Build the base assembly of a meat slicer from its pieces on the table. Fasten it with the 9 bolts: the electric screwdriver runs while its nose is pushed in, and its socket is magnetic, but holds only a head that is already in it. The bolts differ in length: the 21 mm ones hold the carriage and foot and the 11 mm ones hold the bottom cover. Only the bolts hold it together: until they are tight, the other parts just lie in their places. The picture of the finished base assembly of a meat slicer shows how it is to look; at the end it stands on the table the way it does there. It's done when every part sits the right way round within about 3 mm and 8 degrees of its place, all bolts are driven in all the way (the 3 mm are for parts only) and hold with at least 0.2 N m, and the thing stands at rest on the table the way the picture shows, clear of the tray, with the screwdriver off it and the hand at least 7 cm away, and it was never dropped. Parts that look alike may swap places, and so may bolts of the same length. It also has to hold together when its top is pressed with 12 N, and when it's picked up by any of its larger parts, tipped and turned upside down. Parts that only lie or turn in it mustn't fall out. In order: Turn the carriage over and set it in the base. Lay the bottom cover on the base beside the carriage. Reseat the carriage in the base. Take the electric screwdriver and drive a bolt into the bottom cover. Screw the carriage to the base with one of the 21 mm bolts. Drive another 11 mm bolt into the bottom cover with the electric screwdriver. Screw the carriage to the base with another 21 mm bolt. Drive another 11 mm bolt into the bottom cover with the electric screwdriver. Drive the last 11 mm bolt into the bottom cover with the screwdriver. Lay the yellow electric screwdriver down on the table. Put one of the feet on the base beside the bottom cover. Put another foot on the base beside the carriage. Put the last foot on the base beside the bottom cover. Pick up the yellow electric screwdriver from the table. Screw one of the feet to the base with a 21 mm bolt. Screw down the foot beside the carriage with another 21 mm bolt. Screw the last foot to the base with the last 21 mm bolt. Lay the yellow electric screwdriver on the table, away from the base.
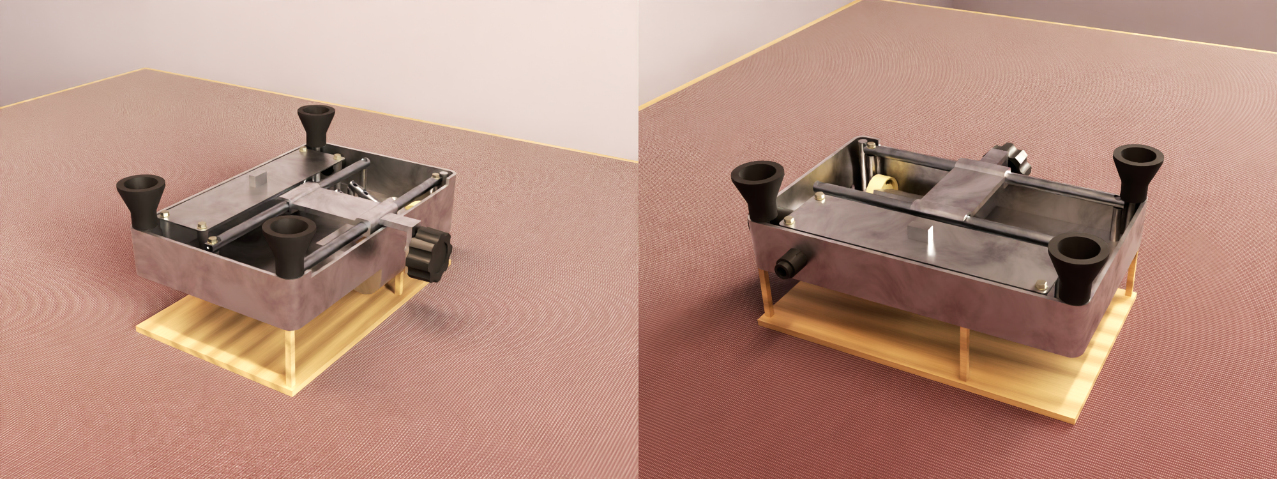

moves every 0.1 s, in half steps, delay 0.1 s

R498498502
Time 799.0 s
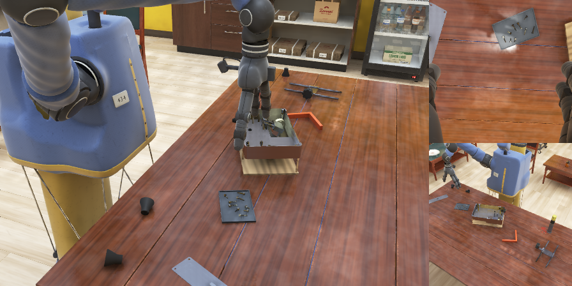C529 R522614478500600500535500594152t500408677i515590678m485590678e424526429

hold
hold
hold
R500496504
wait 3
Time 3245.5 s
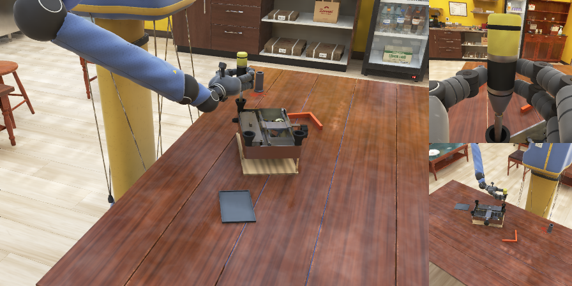C529 R523626606545499589589499455031t500474676i515527678m485527678e397553503

hold
hold
hold
hold
hold
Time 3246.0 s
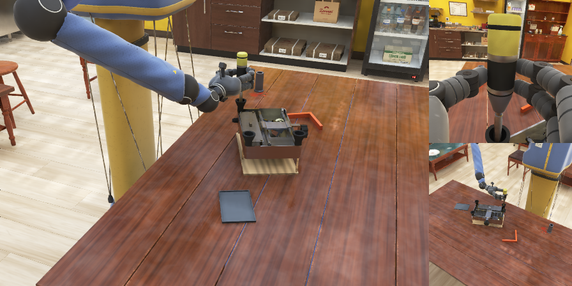C529 R523626606545499589589499455031t500474676i515527678m485527678e397553503

hold
R498500502
R500496502
hold
R498498504
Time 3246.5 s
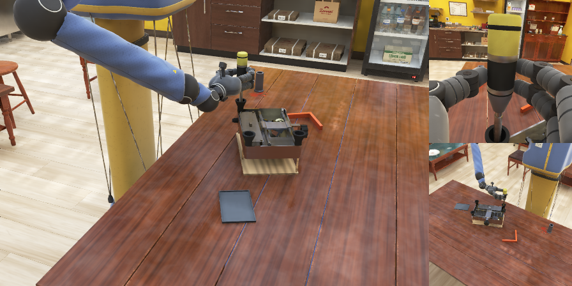C529 R524626605545499589589499455031t500474676i515527678m485527678e397553503

R498498504
hold
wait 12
R498502502
hold
hold
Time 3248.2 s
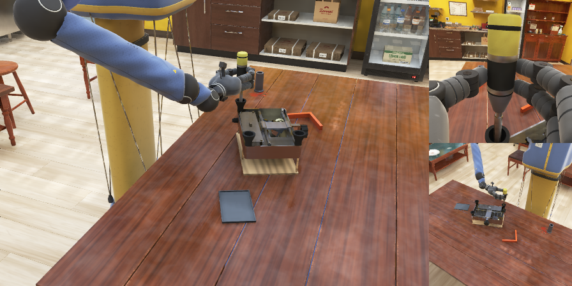C529 R523626605545499589589499455031t500474676i515527678m485527678e397553503

hold
R500502504
hold
R498502502
hold
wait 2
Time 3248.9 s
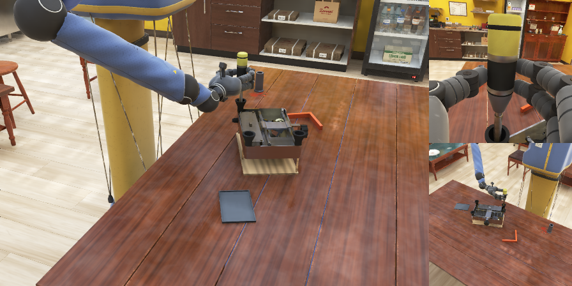C529 R524626605545499589589499455031t500474676i515527678m485527678e397553503

R498502504
hold
hold
hold
R498502502
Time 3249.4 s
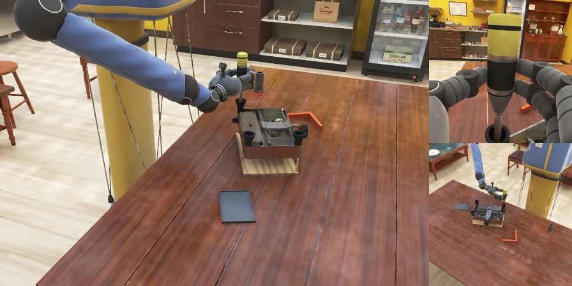C529 R523626606545499589589499455031t500474676i515527678m485527678e397553503

hold
hold
hold
R498502504
hold
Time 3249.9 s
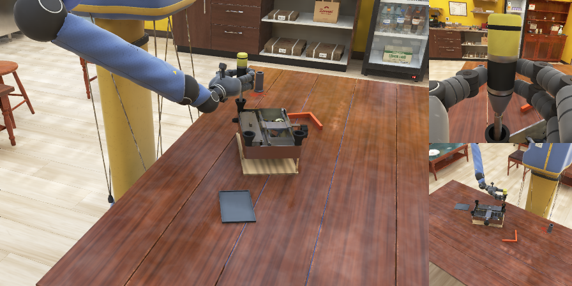C529 R523626605545499589589499455031t500474676i515527678m485527678e397553503

hold
hold
hold
R498502502
hold
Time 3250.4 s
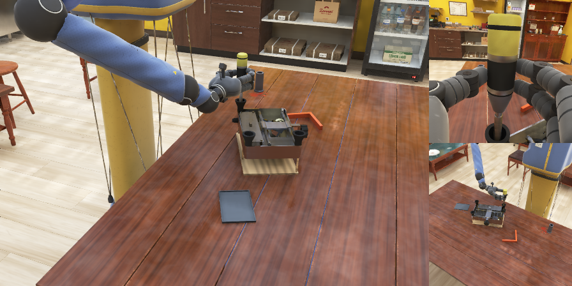C529 R523627605545499589589499455031t500474676i515527678m485527678e397553503

hold
hold
R500502504
hold
hold
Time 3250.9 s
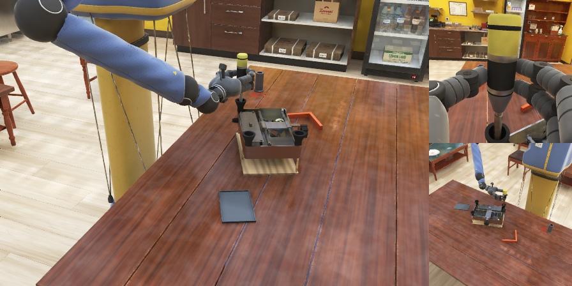C529 R524627605545499589589499455031t500474676i515527678m485527678e397554503

hold
Rt500519493i500483495m500482494
R500502502i500481494m500480493
R498502504
Rm500482494
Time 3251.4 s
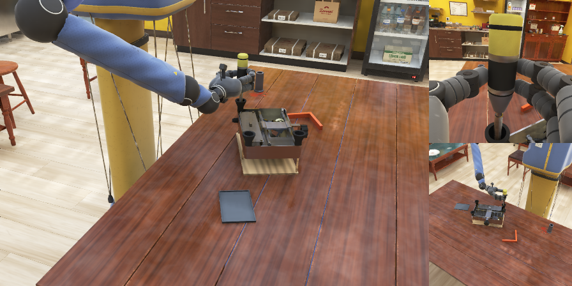C529 R524627605544499590590499456030t500474676i515528678m485528679e397554503

Ri500483495
hold
R498502502
hold
Ri500483494
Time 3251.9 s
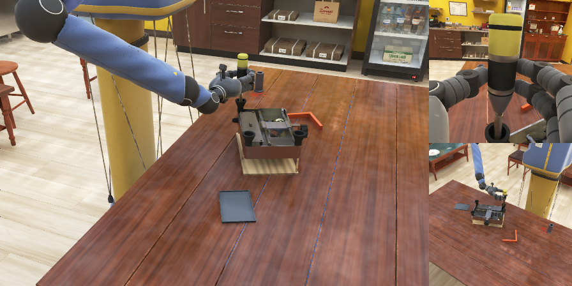C529 R524627605545499589589499455030t500474676i515528678m485528678e397554503

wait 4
R498502504
hold
hold
R498502502
hold
hold
Re411610575
hold
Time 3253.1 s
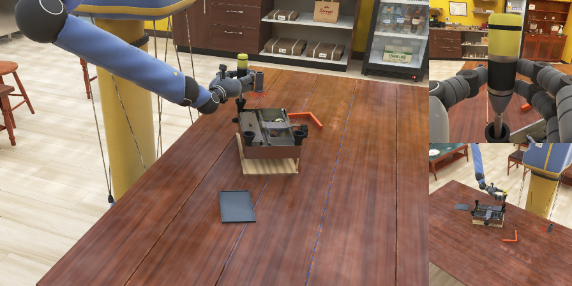C529 R524628606544499590590499456030t500474676i515527678m485527678e397554503

hold
hold
hold
hold
Ri500484495
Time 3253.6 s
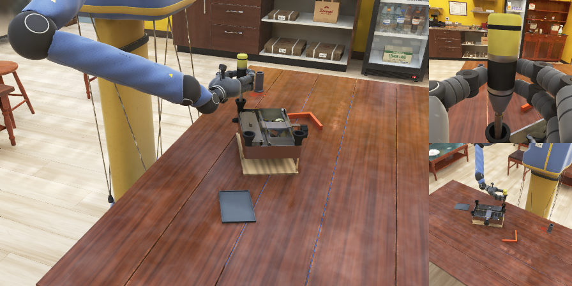C529 R523627606545499589589499455030t500474676i515527678m485527678e386568512

hold
hold
hold
hold
hold
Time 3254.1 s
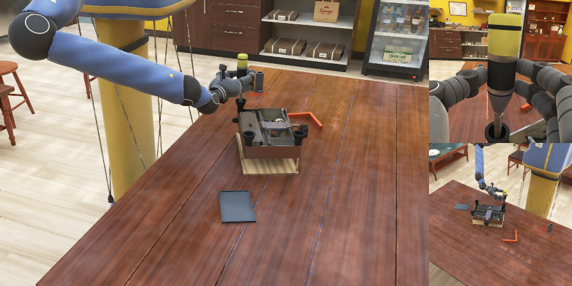C529 R524627605545499589589499455030t500474676i515527678m485527678e386568512

hold
hold
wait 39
R498498502
R498488502500500500500
R498476504
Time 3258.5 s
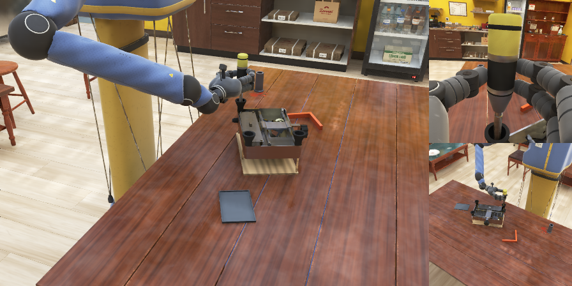C529 R524627605545499589589499455030t500474676i515527678m485527678e386568512

R500464504
R500450500
R494442494498500500500
R486438482494500502500
R476446456486500504500
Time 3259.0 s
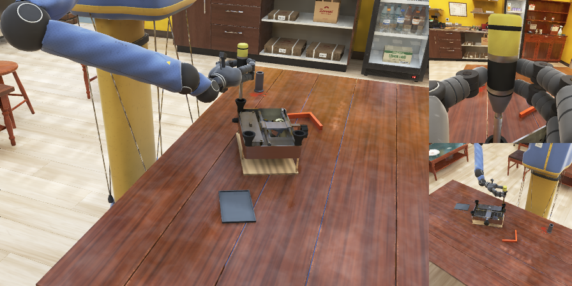C529 R523616604545500589589499455030t500474676i515527678m485527678e384561510

R467456436480500506500
R463466430478498506500
R465470434478498506500
R467474434478498506500
R467484428476498506500
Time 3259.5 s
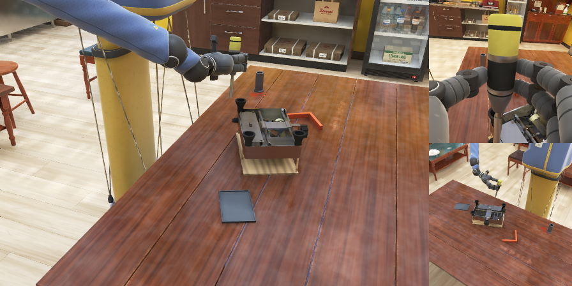C529 R514607587544520588590496456030t500474676i515527678m485527678e382526500

R463494422474498508500e526354488
R459502414472498510500
R457506408470498510500
R457512410468498508500
R459514416468498508500
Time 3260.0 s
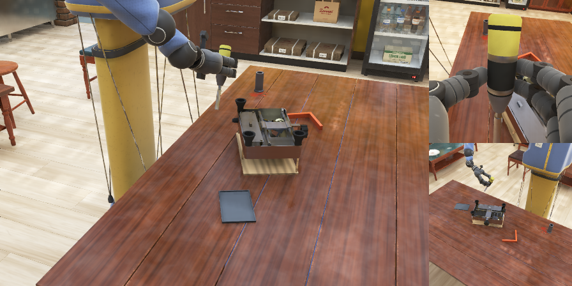C529 R504608563540545580591493459030t500474676i515527678m485527678e388487497

R457518418470496510500
R453520416470496512500e528430510
R455524412470496510500
R461528412470496510500e532456506
R461534418472496512500
